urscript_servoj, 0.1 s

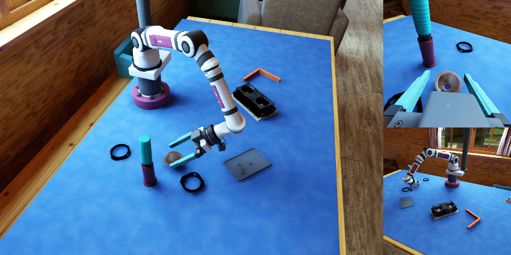R joints 30 66 75 -74 101 118, 233 -326 57, -77 -33 -55, -40 92 0, 80. Camera 486 -901 814, -22 67 -71, 95 31 0
servoj([0.5291, 1.1443, 1.3106, -1.2918, 1.7592, 2.0555])
rq_move(1)

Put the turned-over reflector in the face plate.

servoj([0.5292, 1.1018, 1.3253, -1.2807, 1.7713, 2.0357])
